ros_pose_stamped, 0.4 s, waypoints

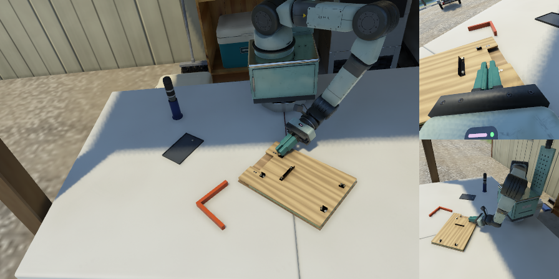R 360 -25 805, 60 -72 -33, -77 -64 0, 6. Camera 1205 -51 1654, -72 -19 -67, -10 98 -16
pose: {position: {x: 0.3601, y: -0.0254, z: 0.8048}, orientation: {x: 0.740, y: -0.345, z: 0.523, w: 0.245}}
gripper: {position: 0.0060}

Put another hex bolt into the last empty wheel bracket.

pose: {position: {x: 0.3604, y: -0.0266, z: 0.8029}, orientation: {x: 0.740, y: -0.345, z: 0.522, w: 0.245}}
gripper: {position: 0.0039}
